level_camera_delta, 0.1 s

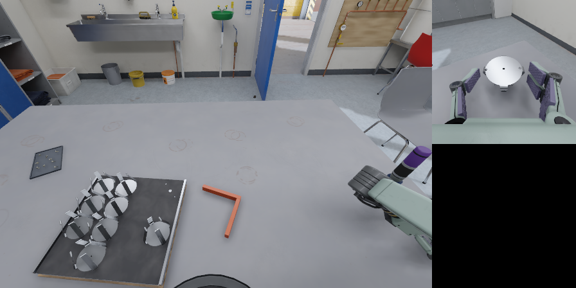R 578 502 189, 80 47 -38, -43 0 -90, 92. Base. Camera 551, 0 67 74, 100 0 0

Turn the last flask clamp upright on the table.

R500499500500500500473 B500500500
